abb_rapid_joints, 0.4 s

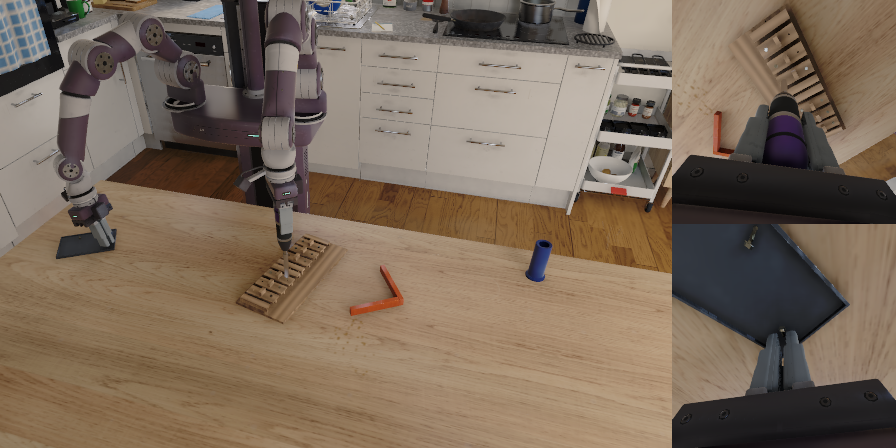R joints 19 38 50 67 25 30 -122, 452 -273 21, 3 21 -98, -99 16 0, 8. L joints 10 28 24 83 0 45 113, 492 262 194, 0 0 -100, -84 -54 0, 35. Torso joints 712. Base. Camera 1397 602 876, -79 -19 -58, -23 97 0
T_ROB_R: MoveAbsJ [18.7,38.2,49.9,66.8,24.8,29.7,-121.7], vmax, fine, tool0;
T_ROB_R: g_MoveTo 8.0;
T_ROB_L: MoveAbsJ [9.7,27.7,24.3,83.2,0.2,44.6,113.1], vmax, fine, tool0;
T_ROB_L: g_MoveTo 35.0;
Set_torso [712.1];
Set_base [0.0,0.0,0.0];

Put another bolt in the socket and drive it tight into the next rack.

T_ROB_R: MoveAbsJ [18.8,38.7,50.1,66.4,25.1,29.3,-122.1], vmax, fine, tool0;
T_ROB_R: g_MoveTo 9.0;
T_ROB_L: MoveAbsJ [9.7,28.0,24.4,83.1,0.2,44.4,113.2], vmax, fine, tool0;
T_ROB_L: g_MoveTo 25.6;
Set_base [0.0,-0.1,0.0];
